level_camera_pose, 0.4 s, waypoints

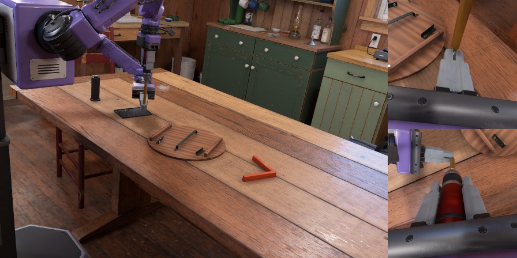R -138 372 1486, 0 100 0, 53 0 -85, 31. L -142 547 1499, 14 35 -93, -99 0 -15, 2. Base. Camera 639, 5 38 92, 99 -12 0
R465593621500600500553500415031 L465637625514535407401500485002 B500500500

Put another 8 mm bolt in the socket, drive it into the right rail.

R465593621500600500553500415000 L465636624514535407401500485004
